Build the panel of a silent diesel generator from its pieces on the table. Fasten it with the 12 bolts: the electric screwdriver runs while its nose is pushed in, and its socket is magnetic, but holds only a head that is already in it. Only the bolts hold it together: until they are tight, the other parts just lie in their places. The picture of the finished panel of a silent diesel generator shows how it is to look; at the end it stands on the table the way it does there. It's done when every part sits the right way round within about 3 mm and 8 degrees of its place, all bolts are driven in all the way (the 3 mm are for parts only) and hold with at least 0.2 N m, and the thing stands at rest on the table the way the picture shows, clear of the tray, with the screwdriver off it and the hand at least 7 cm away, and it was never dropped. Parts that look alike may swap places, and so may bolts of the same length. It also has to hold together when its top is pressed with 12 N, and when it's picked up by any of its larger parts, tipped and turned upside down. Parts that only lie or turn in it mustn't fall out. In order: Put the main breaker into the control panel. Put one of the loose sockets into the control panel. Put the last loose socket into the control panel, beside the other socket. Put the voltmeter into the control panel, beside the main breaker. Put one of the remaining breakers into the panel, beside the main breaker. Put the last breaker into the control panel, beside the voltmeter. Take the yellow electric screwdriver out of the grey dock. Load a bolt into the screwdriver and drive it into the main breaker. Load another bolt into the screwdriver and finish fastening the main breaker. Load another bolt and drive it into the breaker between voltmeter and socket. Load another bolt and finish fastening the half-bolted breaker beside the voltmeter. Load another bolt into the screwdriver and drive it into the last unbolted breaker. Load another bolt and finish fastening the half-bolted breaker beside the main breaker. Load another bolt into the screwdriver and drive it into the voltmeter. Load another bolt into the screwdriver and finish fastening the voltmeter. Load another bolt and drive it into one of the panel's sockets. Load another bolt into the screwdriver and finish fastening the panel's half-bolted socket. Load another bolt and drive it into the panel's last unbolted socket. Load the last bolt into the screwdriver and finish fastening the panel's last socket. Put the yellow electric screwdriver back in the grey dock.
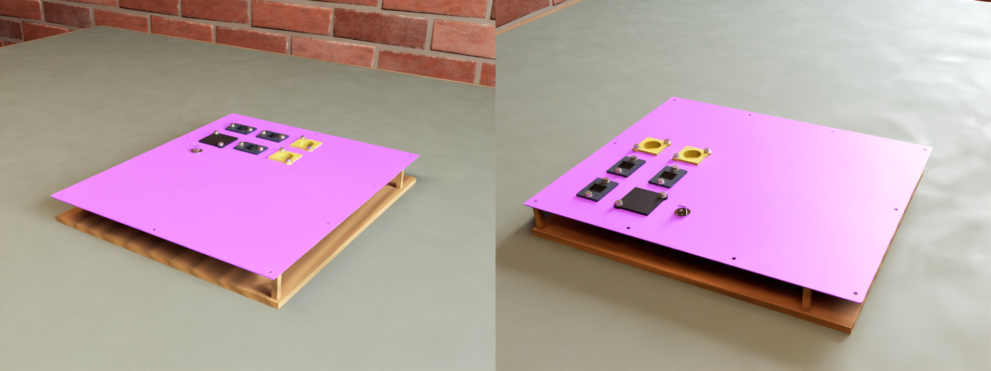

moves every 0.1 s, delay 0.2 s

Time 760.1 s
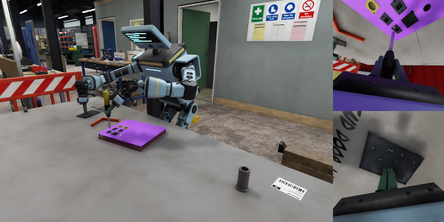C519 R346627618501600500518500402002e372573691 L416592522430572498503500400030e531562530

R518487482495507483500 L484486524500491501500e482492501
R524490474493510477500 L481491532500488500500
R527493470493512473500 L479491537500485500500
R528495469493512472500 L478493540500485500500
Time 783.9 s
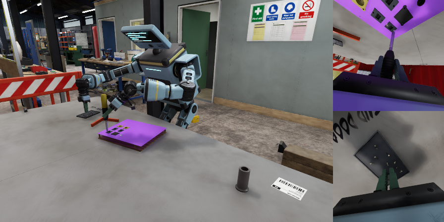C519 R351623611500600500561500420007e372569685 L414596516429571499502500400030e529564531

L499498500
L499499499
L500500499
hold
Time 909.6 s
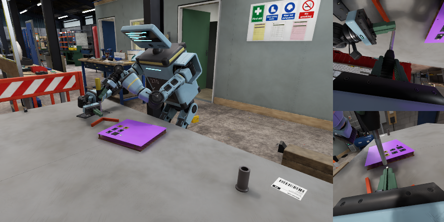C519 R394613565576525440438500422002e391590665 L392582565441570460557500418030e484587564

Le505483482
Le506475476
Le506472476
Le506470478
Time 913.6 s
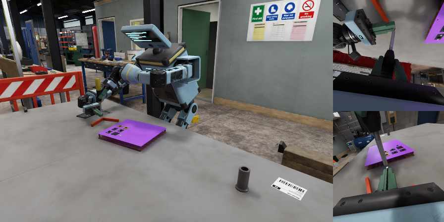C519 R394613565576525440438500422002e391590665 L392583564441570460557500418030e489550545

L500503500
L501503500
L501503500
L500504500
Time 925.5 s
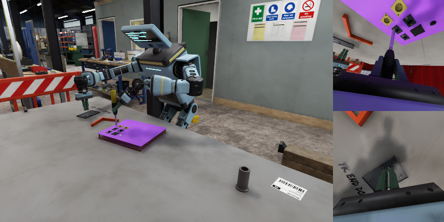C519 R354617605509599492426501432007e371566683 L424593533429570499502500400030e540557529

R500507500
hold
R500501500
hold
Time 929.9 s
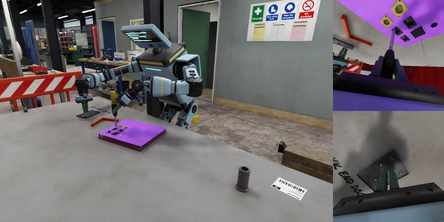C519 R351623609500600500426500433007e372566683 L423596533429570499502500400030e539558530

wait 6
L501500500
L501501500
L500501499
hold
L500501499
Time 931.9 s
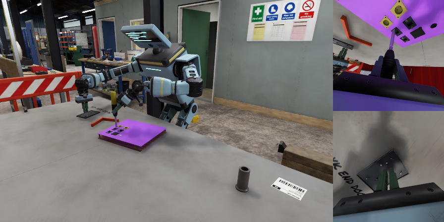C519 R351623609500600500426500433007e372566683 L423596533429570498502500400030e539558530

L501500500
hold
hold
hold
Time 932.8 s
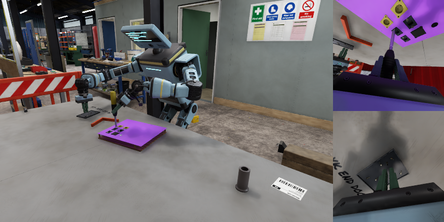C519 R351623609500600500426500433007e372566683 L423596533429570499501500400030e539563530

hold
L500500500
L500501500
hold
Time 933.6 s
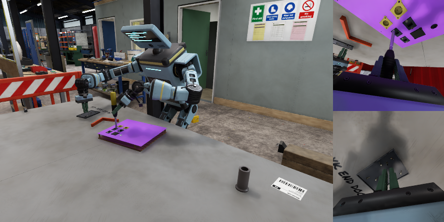C519 R351623609500600500426500433007e372566683 L423597532429570499502500400030e539569532

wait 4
Le497517506
hold
hold
hold
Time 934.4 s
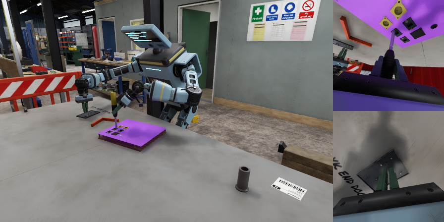C519 R351623609500600500426500433007e372566683 L423597532429570499502500400030e538572533

hold
R500501500 L499501500
R500502499 L499502500
R500504499 L499503500
R501506498 L499505500
R502508498500499500500 L499505500
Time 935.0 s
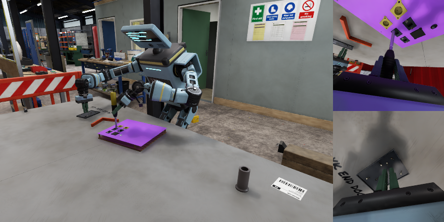C519 R351623609500600500426500433007e372566682 L423597532429570499502500400030e538573533

R501509499 L499505500
R500508499
R500506499
R500505500
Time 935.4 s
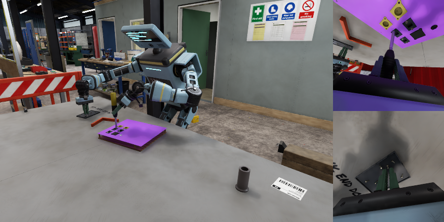C519 R351626608500600500426500432007e372568682 L423597533429570499502500400030e538573534

R500504500 L499505500
R500503500
R500502500
R499502500
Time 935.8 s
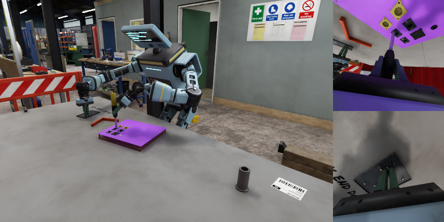C519 R352628608500600500426500432007e373569682 L423598533429570498502500400030e538574534

R499501500500500500493
hold
hold
L499505500
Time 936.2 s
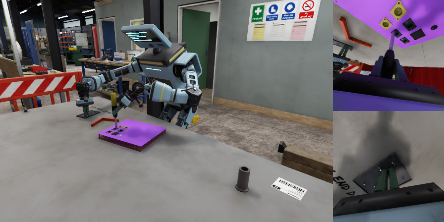C519 R352629608500600500426500432003e373569682 L423598533429570498502500400030e538574534

hold
L499505500
hold
L500505500
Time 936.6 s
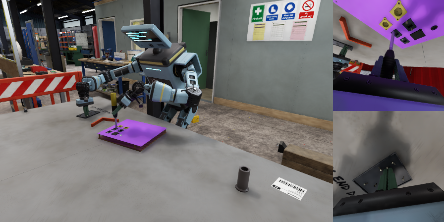C519 R352629608500600500426500432002e373569682 L423598533429570498502500400030e538574534

L499505500
hold
hold
L499505500
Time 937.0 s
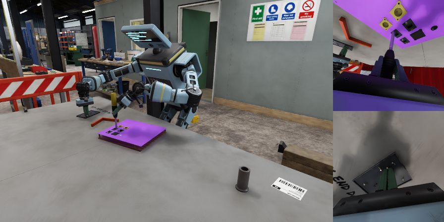C519 R352629608500600500426500432002e373569682 L423598533428570498502500400030e538574534

hold
hold
L499505500
hold
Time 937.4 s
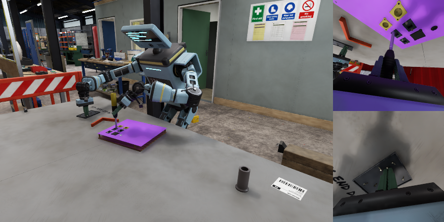C519 R352629608500600500426500432002e373569682 L423598533429570498502500400030e538574534

L499505500
hold
hold
L499505500
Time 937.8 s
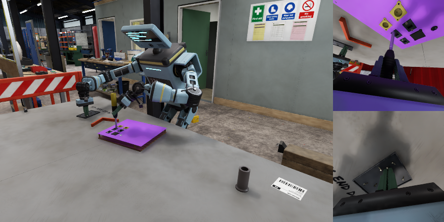C519 R352629608500600500426500432002e373569682 L423598533429570498502500400030e538574534

hold
hold
L499505500
hold
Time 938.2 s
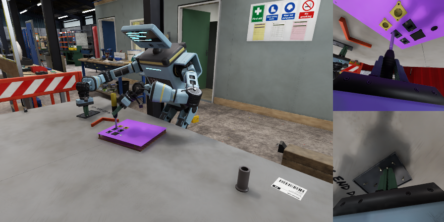C519 R352629608500600500426500432002e373569682 L423598533429570498502500400030e538574534

hold
hold
hold
hold
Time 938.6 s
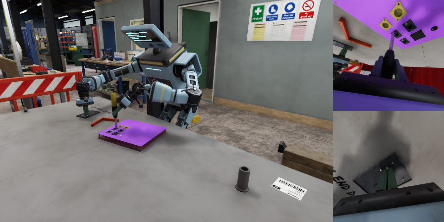C519 R352629608500600500426500432002e373569682 L423599533429570498502500400030e538574534

hold
hold
hold
L499503500
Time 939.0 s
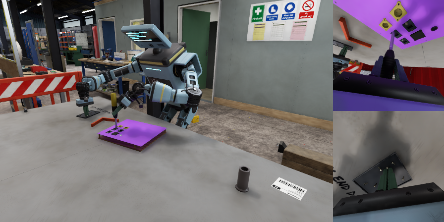C519 R352629608500600500426500432002e373569682 L423599533429570498502500400030e538574534

L498499500
L498498500
hold
hold
hold
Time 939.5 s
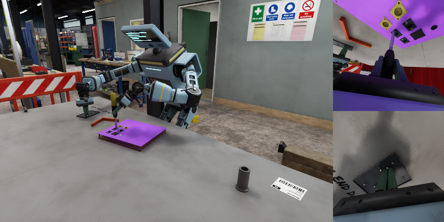C519 R351629608500600500426500432002e373569682 L423598533429570498502500400030e538574534

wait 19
R500498500 L497492500
R500494500 L496480500
R502489498499500498500 L494469502500499502500
R504486496497499496500 L493470504500498501500
R509486490492499492500 L489477509500495500500
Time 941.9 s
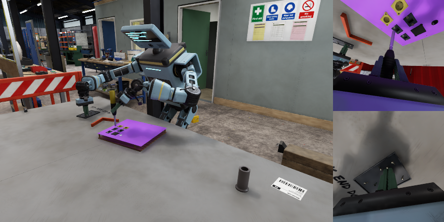C519 R351628608500600500427500432002e373569682 L422594532429570499502500400030e536572533

R515487483488498488500 L485484515500492500500
R521491478484498483500 L479490523500489500500
R526493474480497479500 L474492527500486500500
R527493472478497477500 L472494530499484501500e456499509
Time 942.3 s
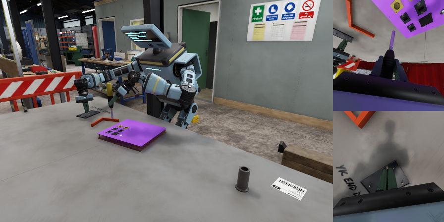C519 R357621602515598487428502430002e372568683 L416584538429570492512500401030e529570533

R526492471478497476500 L472495532499484501500
R526492471478497476500 L472494532500484500500
R526491471478497476500 L473493531500484500500
R526491472479497477500 L476496528500486500500
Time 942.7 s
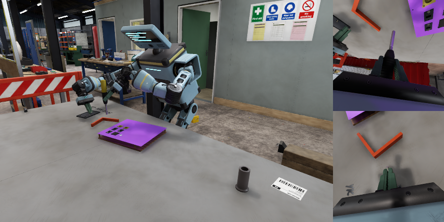C519 R368618590549577459433503426002e375576682 L404582551433570475535500406030e511570537

R526490473479497478500 L479497524500488501500
R524492475482498482500 L485500517500492500500e475495517
R522495479487499486500 L491502511500495500500
R522497481492499490500 L496503506
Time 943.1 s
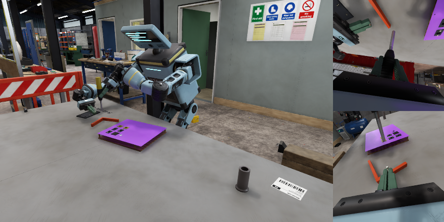C519 R380614577572540443437501422002e382585674 L394580563440570462553500415030e491569547

R522501483495499495500 L500505502
R519500484
R516501487
R512501491
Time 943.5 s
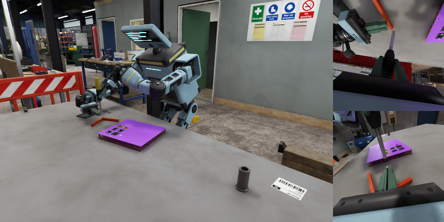C519 R389613569576524440438500421002e388589667 L392582565441570460556500417030e487568550

R508500495
R504500498
hold
hold
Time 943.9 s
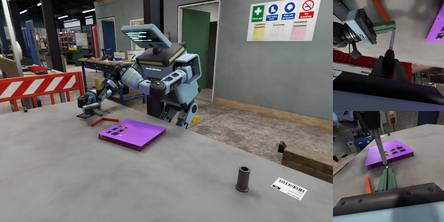C519 R394613565576524440438499421002e390590665 L392582565441570460556500417030e488568550

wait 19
L501500500
L501502499
L501503499
L501502499
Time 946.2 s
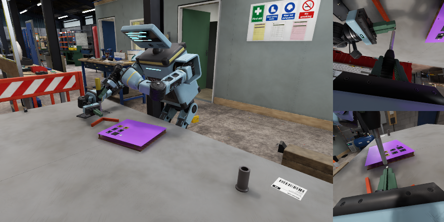C519 R394614566576524440438500421002e390590665 L392582565441570460556500417030e488569550

L501502499
L500503500
L500503500
L501503500
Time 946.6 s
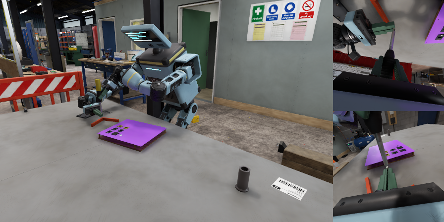C519 R394614566576524440438500421002e390590665 L392584564441570460556500417030e488569550

L501503500
L501504500
L500504500
L500499500
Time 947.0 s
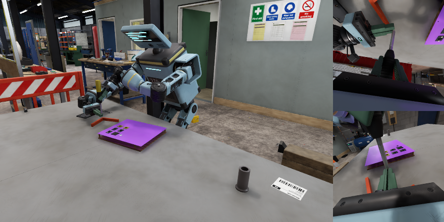C519 R394614566576524440438500421002e390590665 L392586564441570460556500417030e489570550

hold
hold
hold
hold
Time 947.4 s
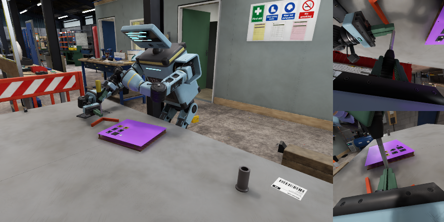C519 R394614565576524440438500421002e390590665 L392586564441570460556500417030e489571550

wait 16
L501499500
hold
L501500500500501500500
L500500500500503500500
L500500500500507499500
L500500501500511499500
L500500501499514500500
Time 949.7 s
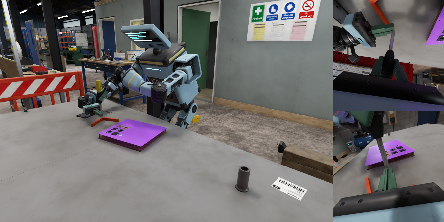C519 R394614565576524440438500421002e390590665 L393586564440570462554500416030e490571549

L500500501499516500500
L500499501500517500500
L500499500500518500500
L500499501500519500500
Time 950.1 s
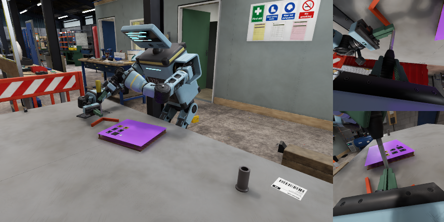C519 R394614565576524440438500422002e390590665 L392586564433570474536500407030e495571546

L500499501500518500500
L500499502499518500500
L500499502499518500500
L500500501500518500500
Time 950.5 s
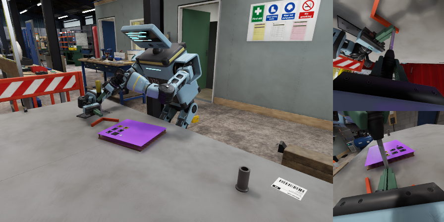C519 R394614565576524440438500422001e390590665 L392586565429570497505500400030e500571543

L501500501500518500500
L501500501499518500500
L501500501499518500500
L501500501500518500500
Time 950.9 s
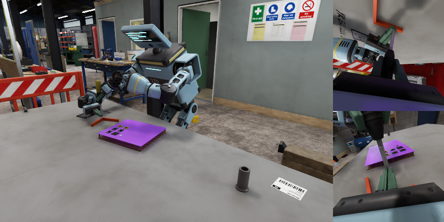C519 R394614565576524440438500422001e390590665 L392586566430570514481500402030e503570541

L501500501500518500500
L500500501499518500500
L500500502499518500500
hold
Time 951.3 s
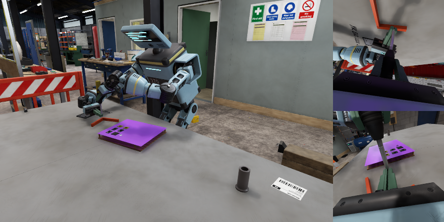C519 R394614565576524440438500422002e390590665 L392586566436569533454500411030e501570541

L500500500500496500500
L500499499500488500500
L501500499500488500500
L500500499500491500500
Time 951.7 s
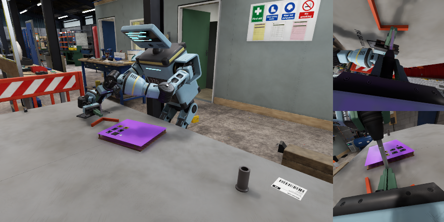C519 R394614566576524440438500422001e390590665 L392586566440570539446500416030e499569542

hold
hold
hold
hold
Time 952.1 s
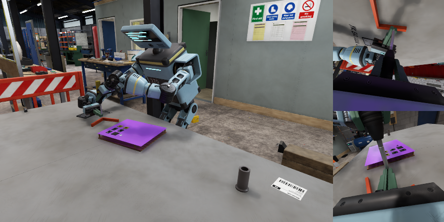C519 R394614565576524440438500421002e390590665 L392586566436570532455500411030e501570541

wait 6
R500499500500500500514
R500500500500500500508
hold
hold
hold
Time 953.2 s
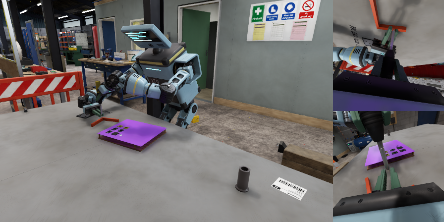C519 R394613565576524440438500422009e390590665 L392587566436570532455500411030e501570542

hold
hold
hold
hold
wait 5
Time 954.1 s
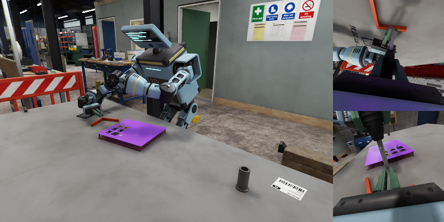C519 R394614565576524440438500421009e391590665 L392586566436570532455500411030e501570542

hold
hold
hold
hold
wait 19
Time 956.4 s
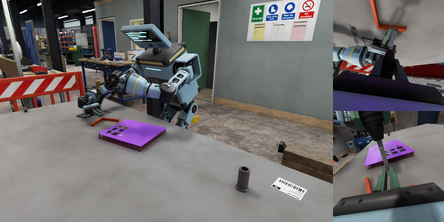C519 R394614565576524440438500421009e390590665 L392586566436570532455500411030e501570542

hold
hold
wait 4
R499499502 L501498500
R496498504 L501496500
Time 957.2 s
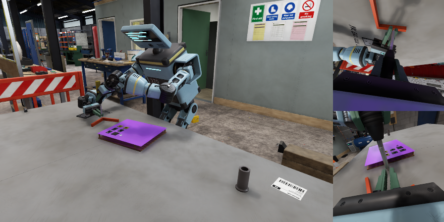C519 R394614565576524440438500421009e390590665 L392586566436570532455500411030e501570542

R492497507 L502495497500499500500
R487496511 L505495492500497500500
R484495516500498502500 L511497483500494501500
R482496520500495506500 L519499475500491501500
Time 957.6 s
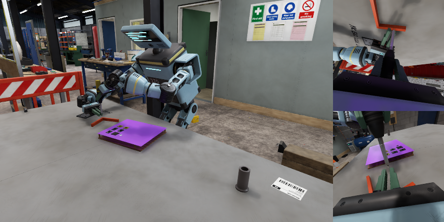C519 R392613567576524440438500421009e390590666 L393585566436570532455500410030e501569541

R482498524500491512500 L525502467500488500500
R483500527500487517500 L528505459500486500500
R485502530500483521500 L531507455500485500500
R487504531501480524500 L532507456500485500500e538500491
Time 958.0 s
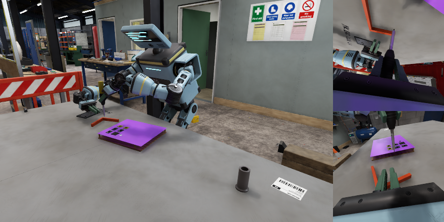C519 R383612577578534448447492416009e385586669 L402585553431570521471499404030e511570537

R486506533501480526503 L530508459500485500500
R485506534500479526503 L526508463500487500500
R484505534501479526503 L519509472500490500500
R483504533501479526496 L513508481500493500500
